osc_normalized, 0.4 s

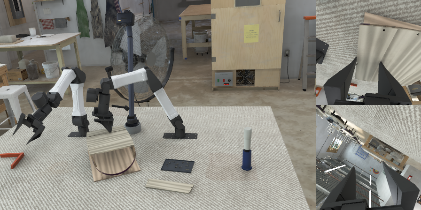R 482 -410 201, 91 -24 -34, -5 75 -66, 75. L 222 -62 127, 14 -21 -97, 88 47 2, 61. Camera 1657 535 852, -91 -20 -37, -18 98 -8

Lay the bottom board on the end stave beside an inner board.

[0.000, 0.000, 0.000, 0.000, 0.000, 0.000, -0.99, 0.012, 0.006, 0.005, 0.005, -0.014, 0.001, -1.00]
